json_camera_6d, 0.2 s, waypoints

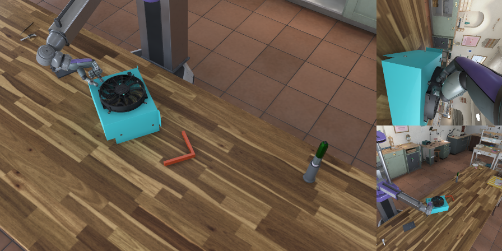R -378 -185 1678, 60 79 12, 70 -59 40, 0, tips 15 34 122, 16 62 122, 6 36 87, -8 31 78, -18 32 70. Base. Camera 1344, 0 -63 -77
{"arm": {"position": [-0.378, -0.185, 1.678], "rotation": [-0.391, 0.159, 0.906, 0.697, -0.592, 0.405], "gripper": 0.000, "thumb": [0.015, 0.034, 0.122], "index": [0.016, 0.062, 0.122], "middle": [0.006, 0.036, 0.087], "ring": [-0.008, 0.031, 0.078], "little": [-0.018, 0.032, 0.070]}, "base": [0.000, 0.000, 0.000]}

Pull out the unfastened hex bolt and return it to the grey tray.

{"arm": {"position": [-0.375, -0.178, 1.682], "rotation": [-0.391, 0.159, 0.906, 0.697, -0.592, 0.405], "gripper": 0.000, "thumb": [0.015, 0.034, 0.121], "index": [0.016, 0.062, 0.122], "middle": [0.006, 0.036, 0.086], "ring": [-0.009, 0.032, 0.077], "little": [-0.017, 0.032, 0.070]}, "base": [0.000, 0.000, 0.000]}
